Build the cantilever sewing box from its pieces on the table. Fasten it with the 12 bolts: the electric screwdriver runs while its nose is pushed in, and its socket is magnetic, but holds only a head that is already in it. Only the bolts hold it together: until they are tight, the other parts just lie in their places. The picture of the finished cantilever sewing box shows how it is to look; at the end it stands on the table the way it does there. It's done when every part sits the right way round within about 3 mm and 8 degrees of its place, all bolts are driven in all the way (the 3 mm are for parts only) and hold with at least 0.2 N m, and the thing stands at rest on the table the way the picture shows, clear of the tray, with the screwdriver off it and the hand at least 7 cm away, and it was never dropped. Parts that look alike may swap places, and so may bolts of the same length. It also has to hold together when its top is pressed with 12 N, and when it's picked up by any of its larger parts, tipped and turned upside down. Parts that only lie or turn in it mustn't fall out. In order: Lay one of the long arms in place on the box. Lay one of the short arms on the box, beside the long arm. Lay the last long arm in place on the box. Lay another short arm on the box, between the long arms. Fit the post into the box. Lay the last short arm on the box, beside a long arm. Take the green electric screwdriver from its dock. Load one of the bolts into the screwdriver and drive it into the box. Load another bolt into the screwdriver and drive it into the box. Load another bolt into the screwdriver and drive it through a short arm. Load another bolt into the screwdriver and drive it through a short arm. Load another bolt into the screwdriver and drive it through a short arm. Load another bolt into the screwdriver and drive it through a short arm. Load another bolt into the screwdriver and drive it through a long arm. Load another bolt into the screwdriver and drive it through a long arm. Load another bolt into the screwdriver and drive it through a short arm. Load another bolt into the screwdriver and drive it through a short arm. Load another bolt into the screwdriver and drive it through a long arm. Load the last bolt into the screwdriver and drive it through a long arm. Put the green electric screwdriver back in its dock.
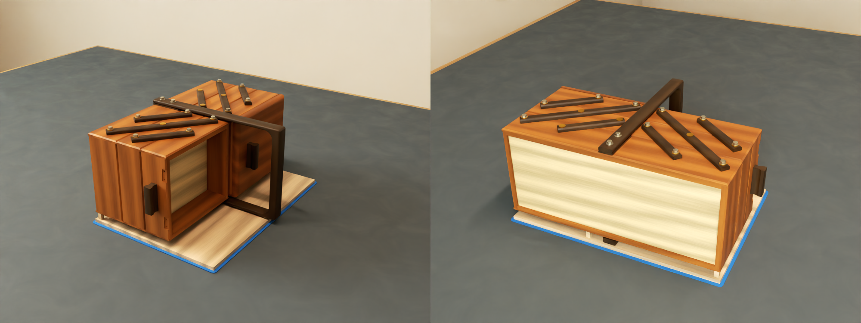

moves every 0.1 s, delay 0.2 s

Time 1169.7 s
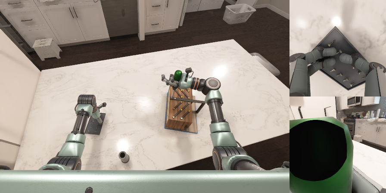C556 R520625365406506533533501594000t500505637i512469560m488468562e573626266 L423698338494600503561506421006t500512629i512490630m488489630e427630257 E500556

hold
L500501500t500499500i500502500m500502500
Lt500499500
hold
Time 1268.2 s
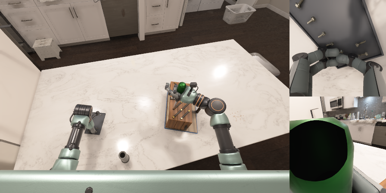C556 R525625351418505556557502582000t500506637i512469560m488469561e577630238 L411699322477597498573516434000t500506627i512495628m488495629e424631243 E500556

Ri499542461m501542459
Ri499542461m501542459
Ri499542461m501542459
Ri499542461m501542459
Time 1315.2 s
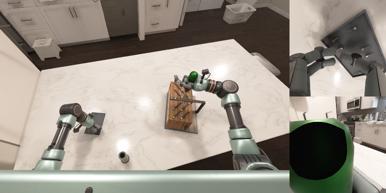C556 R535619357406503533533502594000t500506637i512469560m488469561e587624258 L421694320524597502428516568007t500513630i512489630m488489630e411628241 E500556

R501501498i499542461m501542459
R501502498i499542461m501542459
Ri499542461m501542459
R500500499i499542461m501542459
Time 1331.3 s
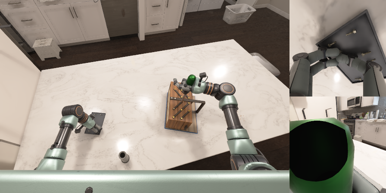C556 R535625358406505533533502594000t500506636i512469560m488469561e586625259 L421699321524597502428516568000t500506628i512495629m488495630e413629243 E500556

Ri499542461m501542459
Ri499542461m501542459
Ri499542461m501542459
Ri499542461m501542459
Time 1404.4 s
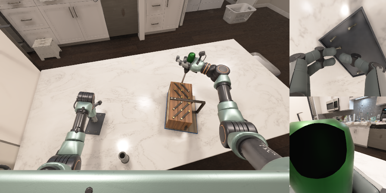C557 R543621397417503556556502583000t500506637i512469560m488469561e579614284 L412694338477597499570516430006t500512630i512489631m488489631e426629258 E500556

R499499498t500510495i498542461m502542459
R500499497i498542461m502542459
R501500498i498542461m502542459
R501500499i498542461m502542459
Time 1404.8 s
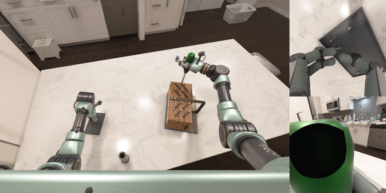C557 R543622397417503556556502583000t500506637i512469560m488469561e578614284 L412694338477597499570516430006t500512630i512489631m488489631e426629258 E500556

R501499500i498542461m502542459
R500499500i498542461m502542459
R499499500i498542461m502542459
R498499499i498542461m502542459
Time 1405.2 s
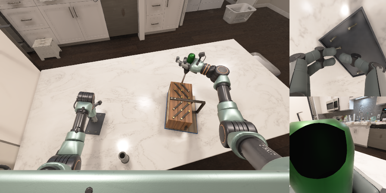C557 R543622397417503556556502583000t500506637i512469560m488469561e578614284 L412694338477597499570516430006t500512630i512489631m488489631e426629258 E500556

R499500498i498542461m502542459
Ri498542461m502542459
Ri498542461m502542459
Ri498542461m502542459
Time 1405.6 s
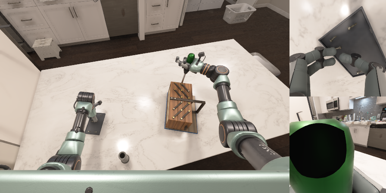C557 R543623397417504556556502583000t500506637i512469560m488469561e578614285 L412694338477597499570516430006t500512630i512489631m488489631e426629258 E500556

R500499498t500510494i498542461m502542459
Ri498542461m502542459
Ri498542461m502542459
Ri498542461m502542459
Ri498542461m502542459
Rt500509496i498542461m502542459
Ri498542461m502542459
R500501499i498542461m502542459
R500502499i498542461m502542459
R500503499i498542461m502542459
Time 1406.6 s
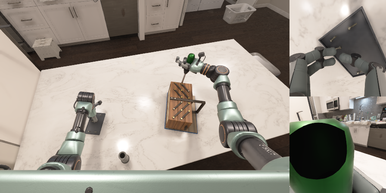C557 R543623397417504556556502583000t500507636i512469560m488469561e578614285 L412694338477597499570516430006t500512630i512489631m488489631e427629258 E500556

R500504499i498542461m502542459
R500504499i498542461m502542459
R500504498i498542461m502542459
Ri498542461m502542459
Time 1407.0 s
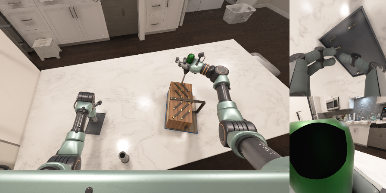C556 R543623397417504556556502583000t500507636i512469560m488469561e578613285 L412694338477597499570516430006t500512630i512489631m488489631e427629258 E500556

Ri498542461m502542459
Ri498542461m502542459
Ri498542461m502542459
Ri498542461m502542459
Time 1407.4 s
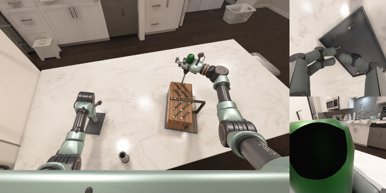C556 R543624397417505556556502583000t500507636i512469560m488469561e578613285 L412694338477597499570516430006t500512630i512489631m488489631e427629258 E500556

R501504498i498542461m502542459
R501505498i498542461m502542459
Ri498542461m502542459
Rt500509496i498542461m502542459
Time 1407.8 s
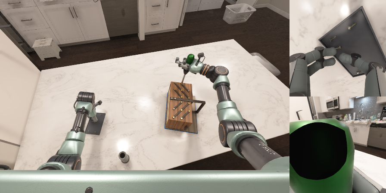C556 R543624397417505556556502583000t500507636i512469560m488469561e578613285 L412694338477597499570516430006t500512630i512489631m488489631e427629258 E500556

R500505499i498542461m502542459
Ri498542461m502542459
R501505498i498542461m502542459
R501505498i498542461m502542459
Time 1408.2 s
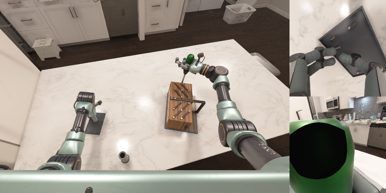C556 R543624397417505556556502583000t500506637i512469560m488469561e578613286 L412694338477597499570516430006t500512630i512489631m488489631e427629258 E500556

Ri498542461m502542459
R501506498i498542461m502542459
Ri498542461m502542459
Ri498542461m502542459
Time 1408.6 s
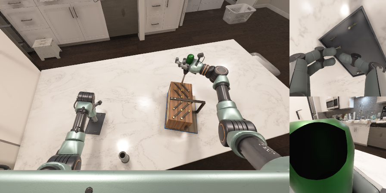C556 R543624398417505556556502583000t500506637i512469560m488469561e578613286 L412694338477597499570516430006t500512630i512489631m488489631e427629258 E500556

Rt500510495i498542461m502542459
R501505498i498542461m502542459
Ri498542461m502542459
Ri498542461m502542459
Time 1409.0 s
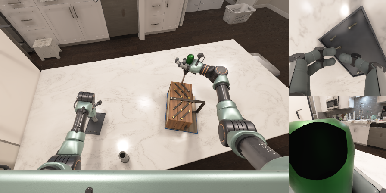C556 R543624398417505556556502583000t500506637i512469560m488469561e578613286 L412694338477597499570516430006t500512630i512489631m488489631e427629259 E500556

R501506498i498542461m502542459
Ri498542461m502542459
Ri498542461m502542459 L500500500
Ri498542461m502542459 L500501501
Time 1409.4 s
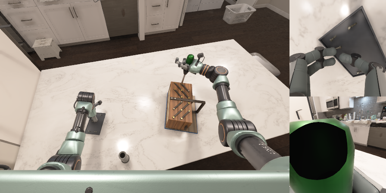C556 R543625398417505556556502583000t500506637i512469560m488469561e578613286 L412694338477597499570516430006t500512630i512489631m488489631e427629259 E500556

R501505498i498542461m502542459 L500501502
Ri498542461m502542459 L500501501
Rt500510494i498542461m502542459 L500502500
R501506497i498542461m502542459 L500504500
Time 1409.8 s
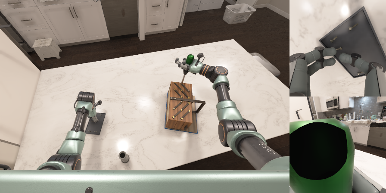C556 R543625398417505556556502583000t500506637i512469560m488469561e578613286 L412695339477597499570516430006t500512630i512489631m488489631e427629259 E500556

Ri498542461m502542459 L500505500
Ri498542461m502542459 L500504500
Ri498542461m502542459 L501503501
Rt500509496i498542461m502542459 L501502501
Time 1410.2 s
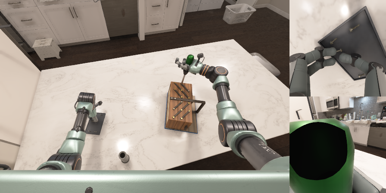C556 R543625397417505556556502583000t500507636i512469559m488469561e578613286 L412697339477597499570516430006t500512630i512489631m488489631e427629260 E500556

Ri498542461m502542459 L500501500
R501505498i498542461m502542459 L500501499
Ri498542461m502542459 L500502499
R501506498i498542461m502542459 Lt500501500
